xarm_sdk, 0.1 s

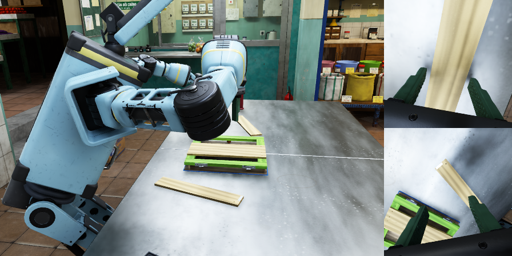R 400 -297 267, 0 0 -100, -96 -27 0, 66. L 608 487 21, -1 0 -100, -80 61 1, 68. Base. Camera 17 -1109 563, 30 89 -34, 94 -33 -3
right.set_servo_cartesian([400.1, -297.4, 266.9, 180.0, -0.2, -74.3])
right.set_gripper_position(507)
left.set_servo_cartesian([608.1, 487.3, 20.9, 179.7, -0.2, -127.3])
left.set_gripper_position(529)
base.move(0.0, 0.0, 0.0)

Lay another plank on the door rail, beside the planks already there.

right.set_servo_cartesian([399.9, -297.4, 266.6, 179.9, -0.2, -74.3])
left.set_servo_cartesian([608.1, 487.3, 16.9, 179.7, -0.1, -127.3])
base.move(-0.2, 0.1, 0.0)
